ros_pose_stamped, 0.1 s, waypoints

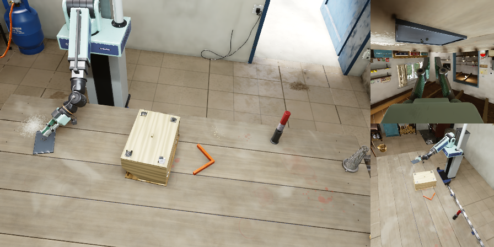R 633 -55 64, 64 -59 -49, 67 74 0, 11. Base. Camera 1567 637 1339, -66 -1 -75, -10 99 8
pose: {position: {x: 0.6330, y: -0.0548, z: 0.0645}, orientation: {x: 0.311, y: 0.806, z: -0.183, w: 0.469}}
gripper: {position: 0.0115}
base: {forward: 0.0000, left: 0.0000, turn_left: 0.000}

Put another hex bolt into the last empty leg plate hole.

pose: {position: {x: 0.6305, y: -0.0649, z: 0.0390}, orientation: {x: 0.313, y: 0.800, z: -0.186, w: 0.476}}
base: {forward: 0.0004, left: -0.0005, turn_left: 0.000}
